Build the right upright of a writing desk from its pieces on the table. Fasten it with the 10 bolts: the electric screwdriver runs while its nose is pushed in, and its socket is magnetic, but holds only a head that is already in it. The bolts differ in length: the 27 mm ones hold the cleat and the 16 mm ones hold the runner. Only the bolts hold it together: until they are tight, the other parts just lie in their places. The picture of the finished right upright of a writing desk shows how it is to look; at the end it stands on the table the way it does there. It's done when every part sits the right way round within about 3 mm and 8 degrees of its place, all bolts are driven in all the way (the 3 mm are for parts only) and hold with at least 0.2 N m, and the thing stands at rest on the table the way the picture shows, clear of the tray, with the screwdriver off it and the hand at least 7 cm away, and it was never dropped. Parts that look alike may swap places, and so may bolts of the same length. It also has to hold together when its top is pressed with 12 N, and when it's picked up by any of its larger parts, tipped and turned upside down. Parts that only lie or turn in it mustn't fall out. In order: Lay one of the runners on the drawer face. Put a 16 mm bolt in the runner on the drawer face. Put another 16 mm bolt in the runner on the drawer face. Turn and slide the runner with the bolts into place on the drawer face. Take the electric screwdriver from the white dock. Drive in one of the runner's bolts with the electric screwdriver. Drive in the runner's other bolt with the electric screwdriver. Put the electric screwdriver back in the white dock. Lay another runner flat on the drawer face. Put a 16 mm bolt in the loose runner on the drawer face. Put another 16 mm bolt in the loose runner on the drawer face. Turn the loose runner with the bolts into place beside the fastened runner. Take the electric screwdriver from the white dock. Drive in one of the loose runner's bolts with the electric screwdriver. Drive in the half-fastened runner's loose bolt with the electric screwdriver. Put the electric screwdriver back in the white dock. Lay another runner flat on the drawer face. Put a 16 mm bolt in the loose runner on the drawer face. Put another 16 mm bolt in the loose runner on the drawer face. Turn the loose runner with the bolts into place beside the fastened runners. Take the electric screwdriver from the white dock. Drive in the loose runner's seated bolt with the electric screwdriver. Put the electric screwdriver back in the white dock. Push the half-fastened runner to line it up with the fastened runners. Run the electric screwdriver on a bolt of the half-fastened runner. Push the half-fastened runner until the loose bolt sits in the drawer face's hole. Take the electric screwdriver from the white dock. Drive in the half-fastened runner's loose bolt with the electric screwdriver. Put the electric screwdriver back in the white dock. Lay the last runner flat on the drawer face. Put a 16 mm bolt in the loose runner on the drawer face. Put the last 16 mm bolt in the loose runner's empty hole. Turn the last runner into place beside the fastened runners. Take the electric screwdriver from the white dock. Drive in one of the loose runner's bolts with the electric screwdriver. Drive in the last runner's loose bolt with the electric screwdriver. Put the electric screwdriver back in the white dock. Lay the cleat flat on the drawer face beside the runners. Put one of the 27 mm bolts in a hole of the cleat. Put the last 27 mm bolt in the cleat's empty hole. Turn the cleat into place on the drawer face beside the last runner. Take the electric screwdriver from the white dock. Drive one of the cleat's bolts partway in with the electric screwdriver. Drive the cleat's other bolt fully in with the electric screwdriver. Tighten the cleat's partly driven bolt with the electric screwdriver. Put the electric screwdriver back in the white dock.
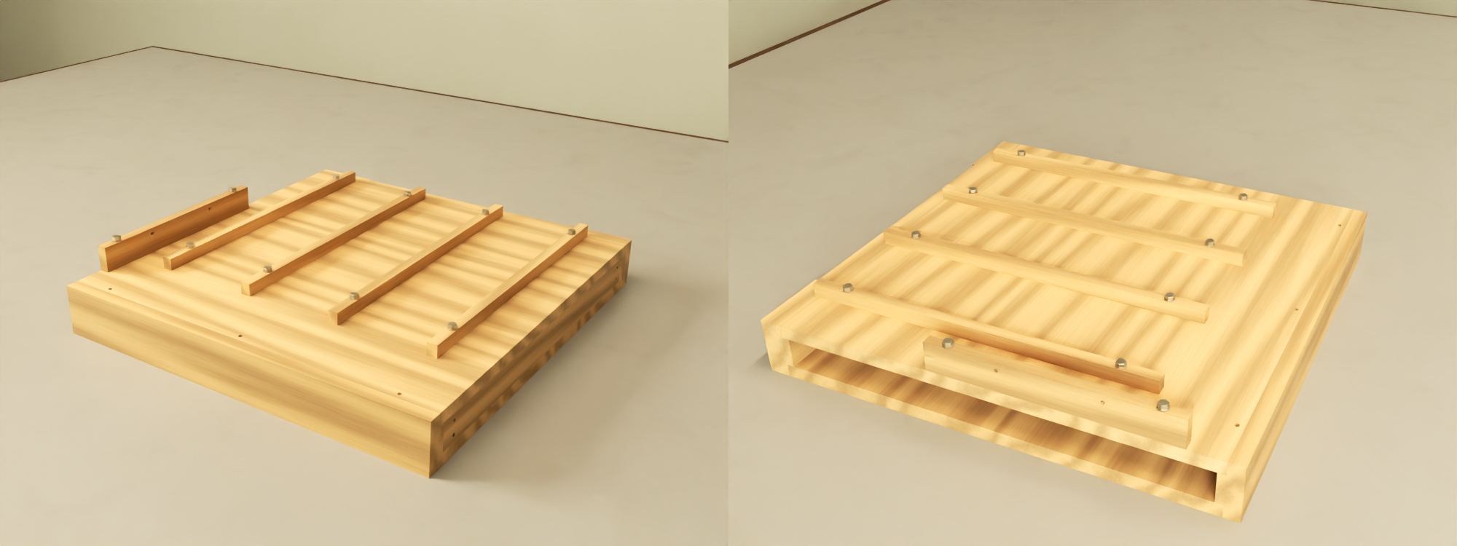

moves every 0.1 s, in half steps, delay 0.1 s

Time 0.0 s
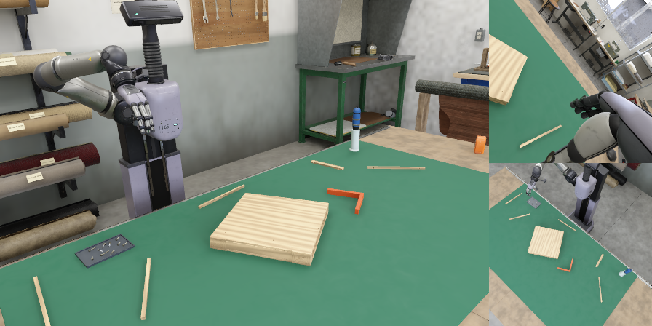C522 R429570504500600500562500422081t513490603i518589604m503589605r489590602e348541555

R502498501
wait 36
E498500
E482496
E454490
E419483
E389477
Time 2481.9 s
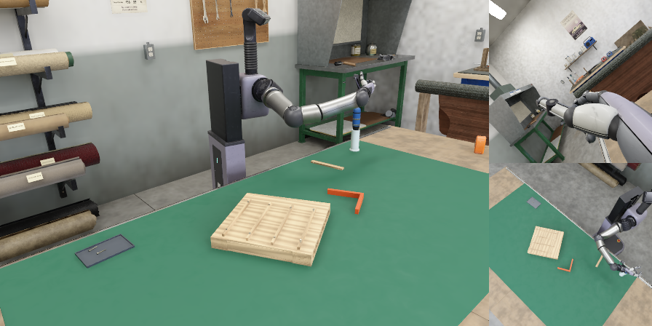C522 R633583701476492597597497523011t566549586i519568593m504576599r490543577e549604641

Rt490511495r499512504
Rt494504499i500500499m500499499r500505501
Rt496503499
hold
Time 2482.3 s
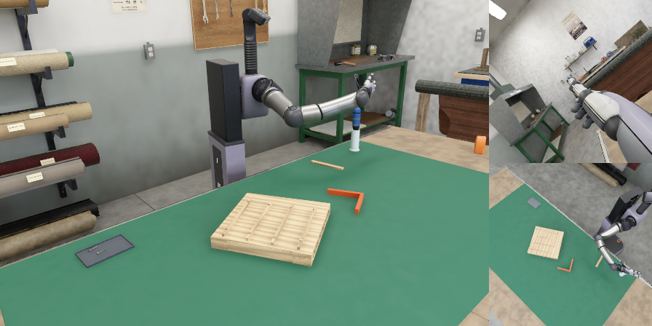C522 R634583701476492597597497523000t555579569i519568588m504571594r489565588e549604641

hold
Rt500500499
hold
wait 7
R499512504
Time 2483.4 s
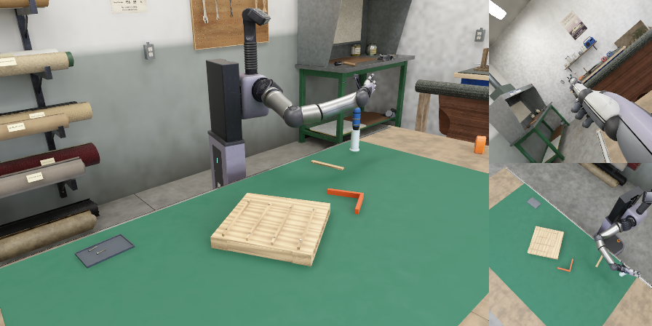C522 R633583701476492597597497523000t554580567i519568588m504570593r489566589e549604641

R498536511
R495566517
R493592517
R493606516
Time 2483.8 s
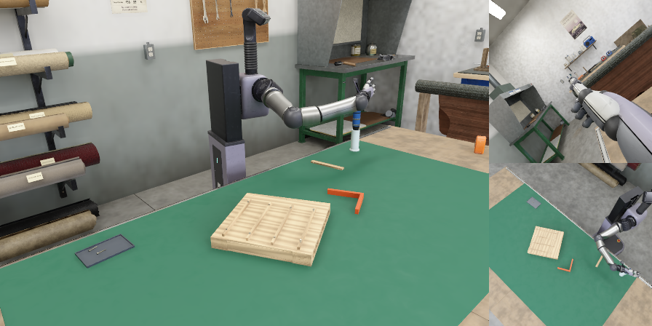C522 R633589702476492597597497523000t554580567i519568588m504570593r489566589e548605641

R492606512
R493596507
R495584505
R493572505
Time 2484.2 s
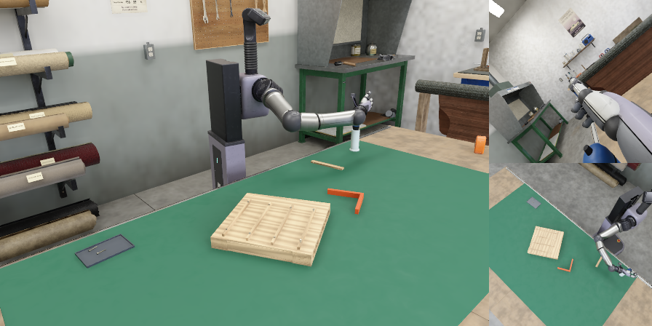C522 R632606703476492597597497523000t554580567i519568588m504570593r489566589e547609641

R490560504
R482546503
R474532505
R470518503
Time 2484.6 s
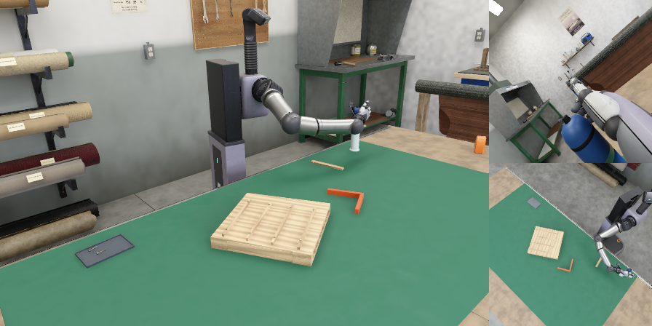C522 R631615704476492597597497523000t554580567i519568588m504570593r489566589e546612642

R470508501
R472500501
R476498500
R480498500
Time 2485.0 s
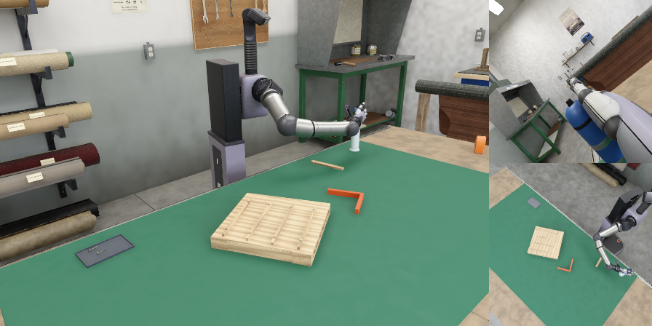C522 R626617704477492597597497523000t554580567i519568588m504570593r489566589e542614641

R484500499
R487500498
R492500499
hold
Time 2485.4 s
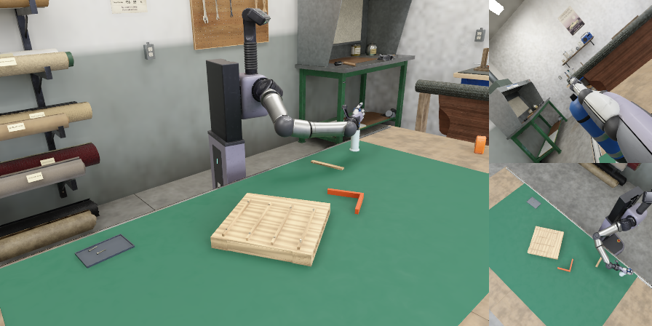C522 R624617703477492597597497523000t554580567i519568588m504570593r489566589e539614641

hold
hold
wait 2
Ri500489494m500488493
hold
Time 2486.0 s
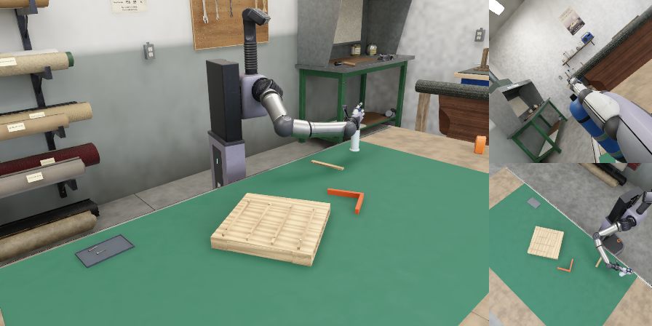C522 R623617703476492597597497523000t554580567i519567588m504570593r489566589e539614641

Ri500492496m500489493
R501498504i500504503m500490492
R501498506m500491491
R503498508m500492491
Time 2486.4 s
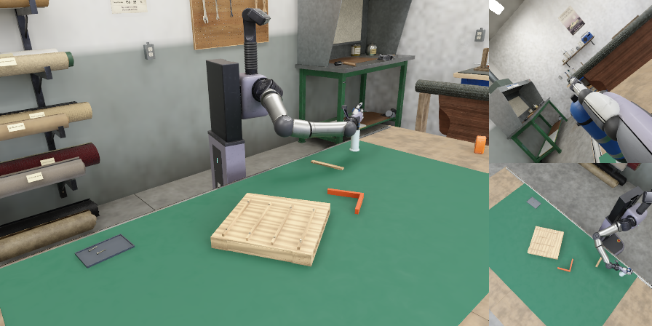C522 R623617703476492597597497523000t554580567i519561585m504555583r489566589e539614641

R503498508i500497498m501498498r500494496
R503498508i500495497m501498498
R503498506i500494497m501497497r500493496
R503498506i500494496m500496496r500494497
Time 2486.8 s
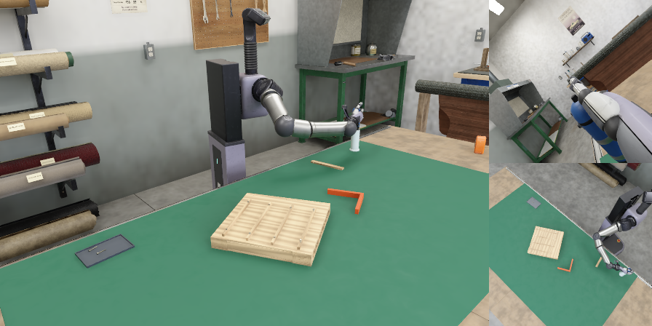C522 R624617704476492597597497523000t555580567i519559584m504552581r489561585e539614641

Ri500494496m500496495r500494496
Ri500494495m500496495r501494496
hold
Ri499496497m499497495r500497497
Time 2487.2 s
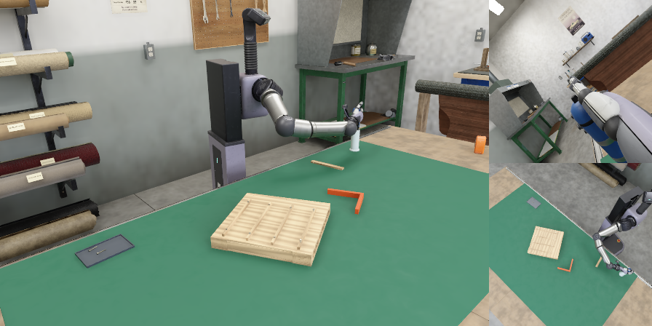C522 R624617705476492597597497523000t555579567i519553580m505548579r490554581e540614641

Ri499496497m499497495r500497497
R498498500498500500500r500497497
Ri500496497m499497495r500497497
Ri500496496r500497497
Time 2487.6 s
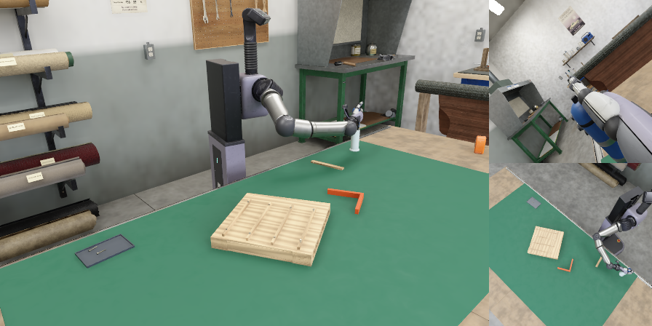C522 R624617705476492597597496524000t556579567i519551580m504547579r490551578e540614641

Rm500497495r500497497
hold
Ri500497497
Rm500498496
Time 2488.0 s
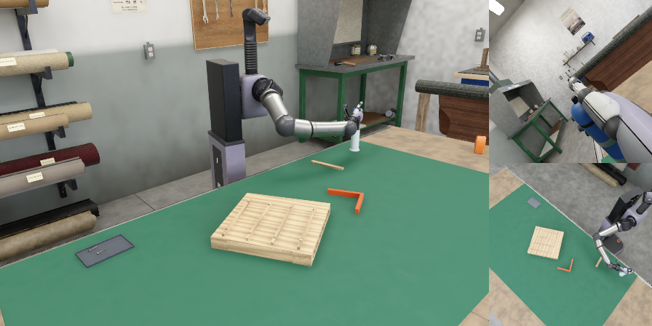C522 R624617705476491597597496524000t556579567i519550580m504545578r490550577e540614641

Rr500498498
Ri500498498m500498497
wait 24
R500492500
R500476500
R498454500
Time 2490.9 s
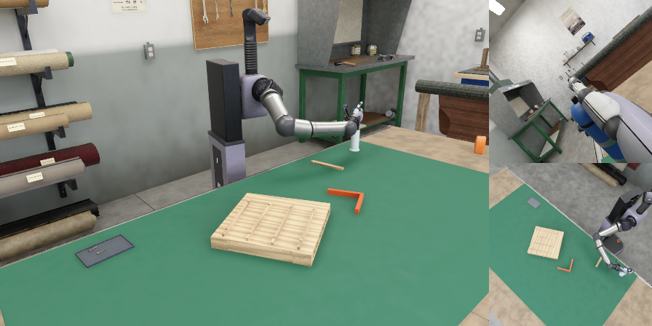C522 R624616705476491597597496524000t556579567i519550580m504545578r489549577e540614641

R498430500
R496412503
R499404504
R501402504
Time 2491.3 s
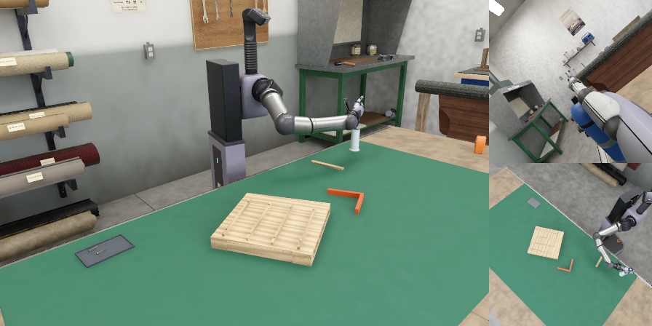C522 R624608705476492597597497523000t556579567i519550580m504544578r490549577e540612640

R500402502
R500408502
R498422502
R498442502
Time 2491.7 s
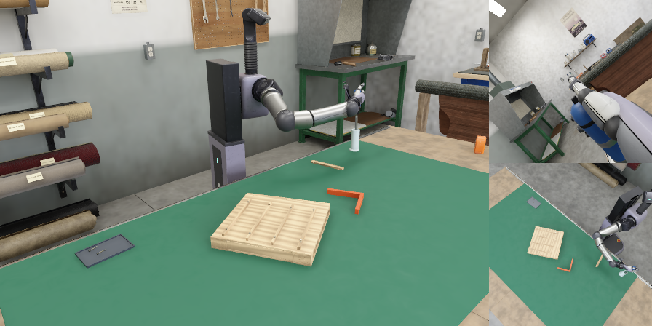C522 R625593705476492597597497523000t556579567i519550580m504544578r490548577e540607639

R498464502
hold
hold
hold
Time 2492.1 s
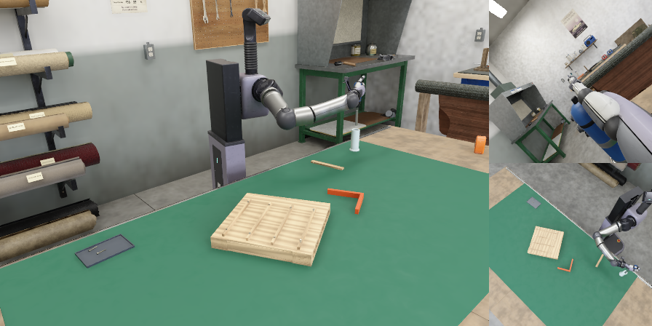C522 R624586705476492597597497523000t556579567i519550580m504544578r490548577e541606639

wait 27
E499499
E486497
E459493
E425488
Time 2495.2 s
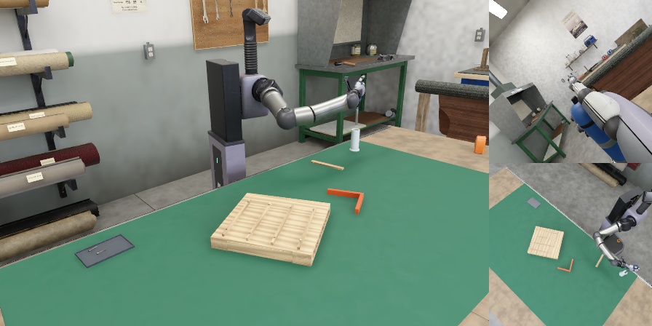C522 R624586705476492597597497523000t556579567i519550580m504544578r490548577e541606639

E397483
E383480
E386481
E408485
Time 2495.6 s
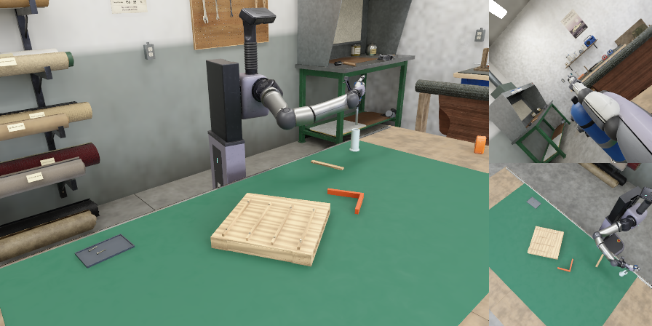C522 R624586705476492597597497523000t556579567i519550580m504544578r490548577e541606639

E443490
hold
hold
hold
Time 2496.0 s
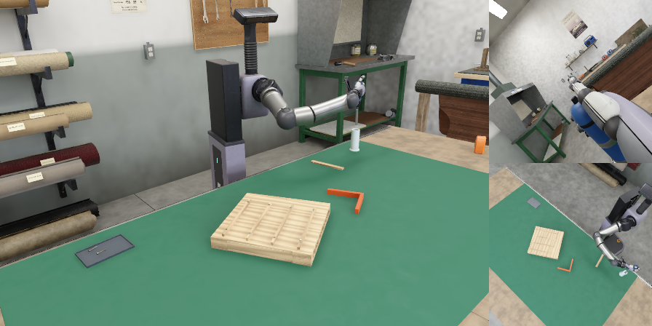C522 R624586705476492597597497523000t556579567i519550580m504544578r490548577e541606639

hold
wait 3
B498499500
B493498500
B486495500
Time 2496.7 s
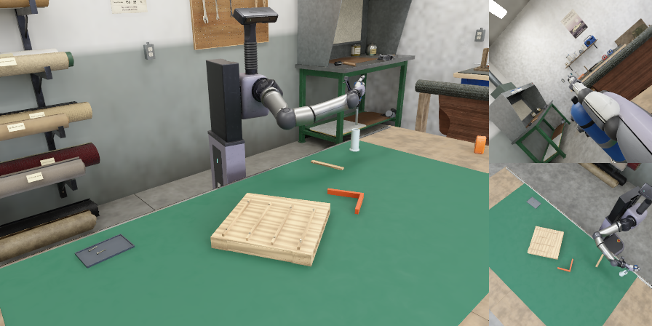C522 R624586705476492597597497523000t556579567i519550580m504544578r490548577e541606639

B479492500
B471490500
B464488500
B458485500
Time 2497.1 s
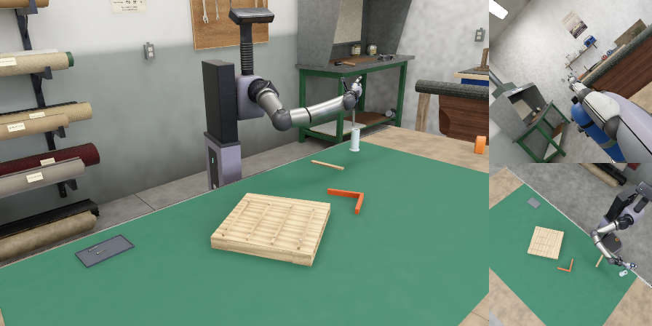C522 R618586699476492597597497524000t556579567i519550580m504544578r490548577e534606632

B453483500
B448482500
B443480500
B439478500
